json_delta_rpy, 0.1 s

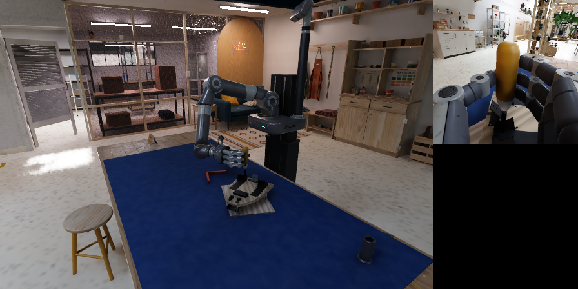R 422 239 205, -49 87 3, 87 49 1, 28, tips 0 -26 175, 30 26 178, 0 26 178, -30 25 177. Base. Camera 1134 1188 690, -47 -82 -33, -86 50 -2

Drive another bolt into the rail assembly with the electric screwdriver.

{"arm": {"position": {"x": -0.8, "y": 0.9, "z": -1.1}, "grip": 0.09}}
